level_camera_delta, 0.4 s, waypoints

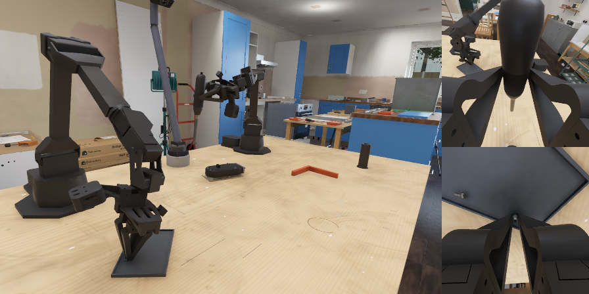R -165 320 431, -17 98 -12, 60 0 -80, 6. L -66 35 831, -77 30 -56, -61 -11 78, 32. Camera 337, 1 23 97, 100 -4 0

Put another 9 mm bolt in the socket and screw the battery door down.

R507499497500500500495 L500500500500500500489
